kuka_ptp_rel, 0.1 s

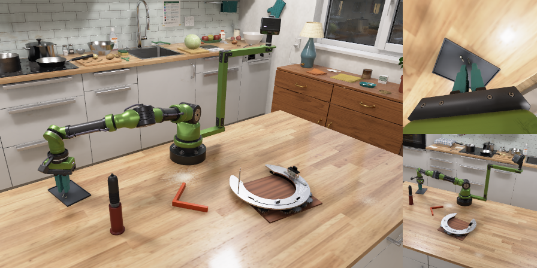R joints 63 72 -66 63 36 94 70, -18 -555 31, 1 0 -100, -62 -78 0, 12. Camera 1101 -796 747, -71 56 -42, 61 79 3

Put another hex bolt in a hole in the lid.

PTP_REL {A1 -0.20, A2 0.17, A3 0.12, A4 0.41, A5 0.37, A6 -0.48, A7 0.04}
